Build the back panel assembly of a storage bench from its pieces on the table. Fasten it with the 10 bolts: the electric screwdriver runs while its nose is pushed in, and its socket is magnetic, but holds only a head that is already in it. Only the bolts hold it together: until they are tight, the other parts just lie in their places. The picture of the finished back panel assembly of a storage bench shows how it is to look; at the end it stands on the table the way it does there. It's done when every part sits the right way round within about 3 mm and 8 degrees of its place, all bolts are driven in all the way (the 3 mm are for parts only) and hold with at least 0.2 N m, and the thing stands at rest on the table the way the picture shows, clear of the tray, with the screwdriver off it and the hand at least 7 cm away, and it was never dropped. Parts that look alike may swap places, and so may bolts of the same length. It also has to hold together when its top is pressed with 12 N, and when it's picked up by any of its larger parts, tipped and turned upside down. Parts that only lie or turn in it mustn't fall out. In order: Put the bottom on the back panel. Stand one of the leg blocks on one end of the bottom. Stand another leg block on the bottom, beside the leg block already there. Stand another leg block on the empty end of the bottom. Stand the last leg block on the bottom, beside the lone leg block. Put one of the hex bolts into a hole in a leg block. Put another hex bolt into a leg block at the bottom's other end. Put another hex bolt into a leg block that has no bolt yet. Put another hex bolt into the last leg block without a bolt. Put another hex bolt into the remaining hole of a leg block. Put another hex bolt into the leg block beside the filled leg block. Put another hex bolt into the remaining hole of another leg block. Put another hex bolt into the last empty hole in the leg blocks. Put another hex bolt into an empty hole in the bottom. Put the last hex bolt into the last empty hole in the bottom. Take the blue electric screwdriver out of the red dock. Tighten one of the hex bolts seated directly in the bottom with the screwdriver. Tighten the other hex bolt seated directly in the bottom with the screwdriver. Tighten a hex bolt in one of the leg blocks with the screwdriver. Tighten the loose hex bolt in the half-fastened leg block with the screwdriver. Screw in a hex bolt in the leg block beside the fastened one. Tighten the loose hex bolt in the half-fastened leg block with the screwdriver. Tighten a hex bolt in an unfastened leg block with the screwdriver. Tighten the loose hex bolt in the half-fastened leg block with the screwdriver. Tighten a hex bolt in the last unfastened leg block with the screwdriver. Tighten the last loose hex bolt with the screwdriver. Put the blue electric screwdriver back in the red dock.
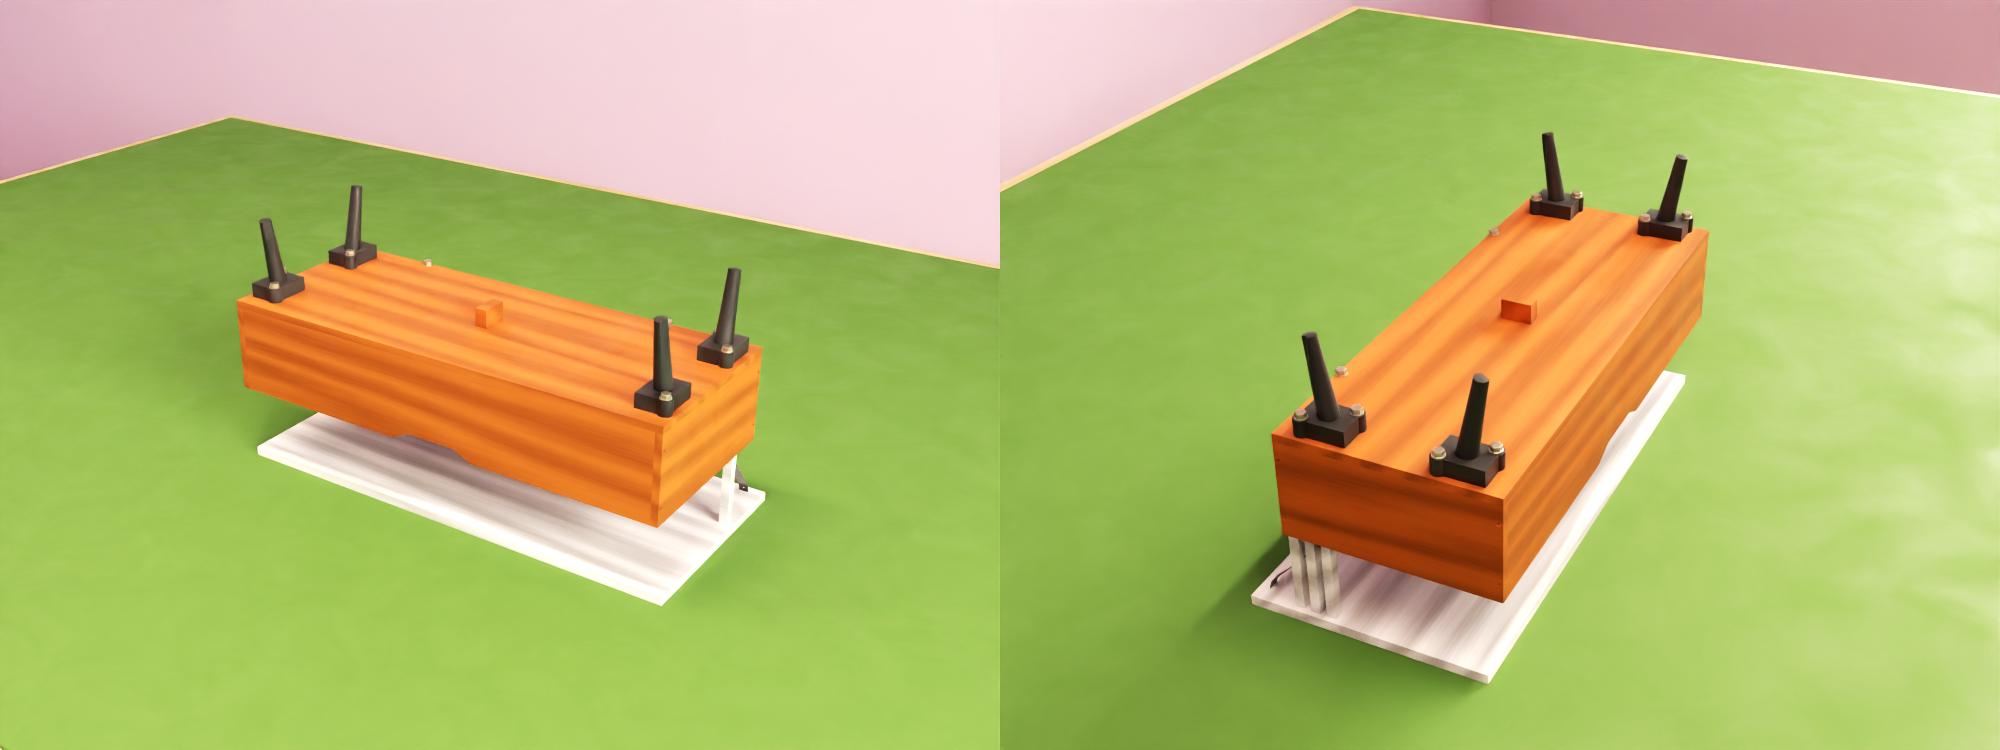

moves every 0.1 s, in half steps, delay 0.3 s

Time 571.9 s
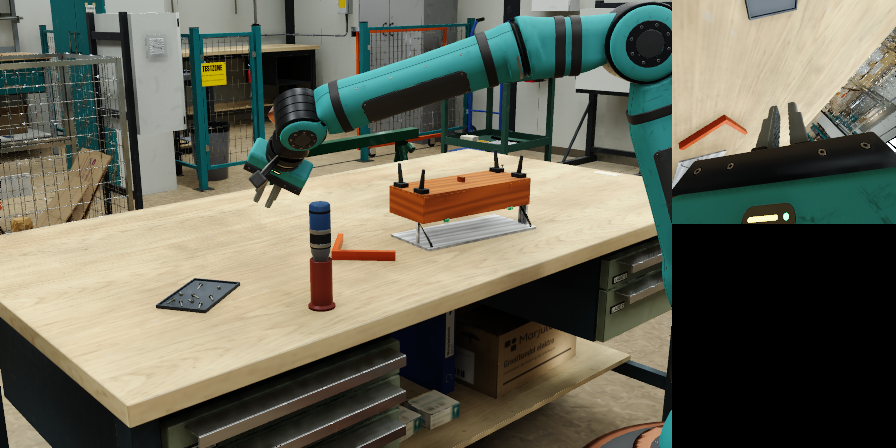C515 R460590613467573560408461497013

R412554438519472462500
R414560439515478469500
R422564445509484479500
R435564455505492488500
R452558465
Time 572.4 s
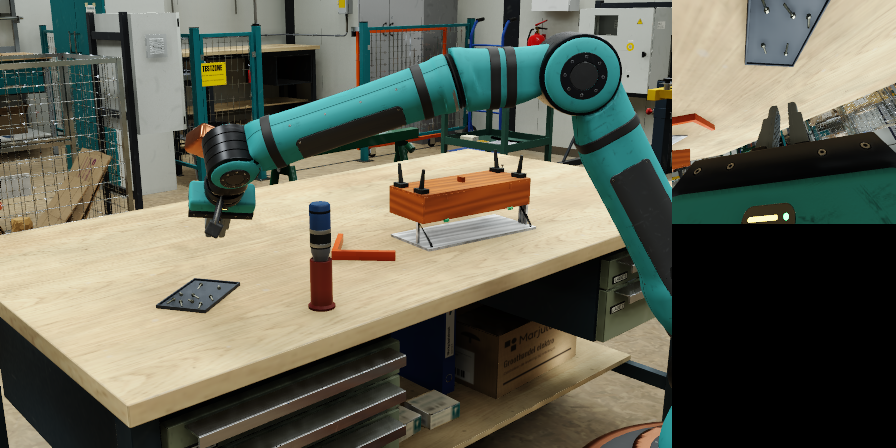C515 R439602599477572565404495472013

R472548478
R486536487
R497524495
R500514498
hold
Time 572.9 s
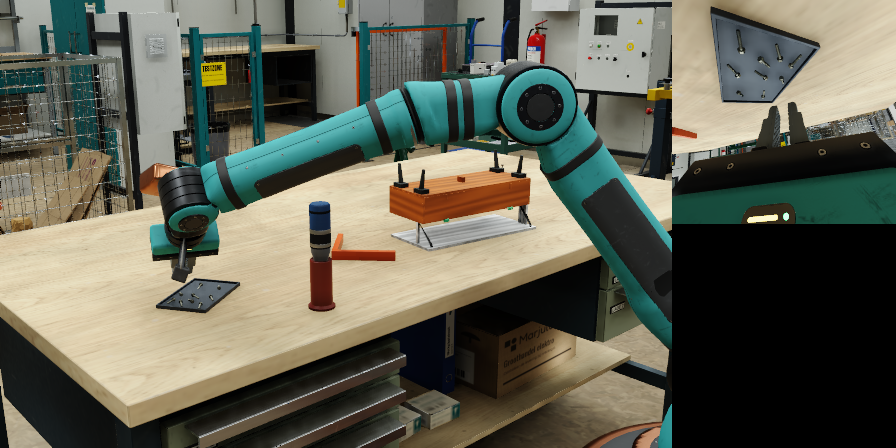C515 R428615592478572566405500469013

hold
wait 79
R501498498
R501506498502500500500
R501514498
R502522500
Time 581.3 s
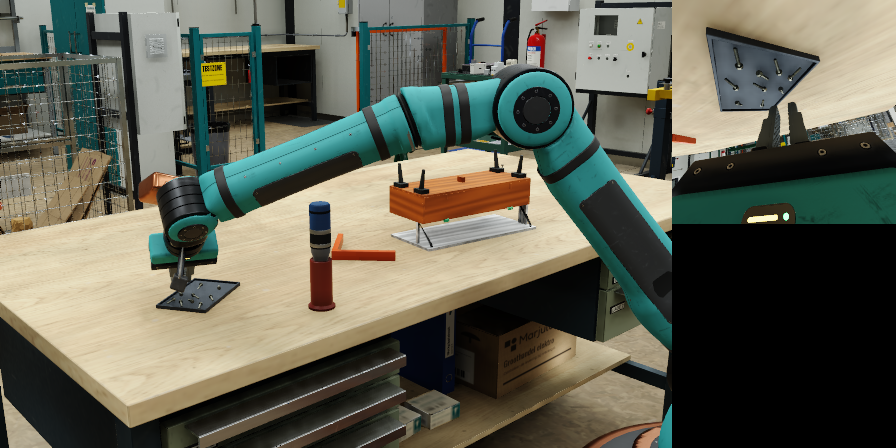C515 R428617591478572566405500469013

R502520500502500500500
R502514500
R502508500
R502504500
R502502500
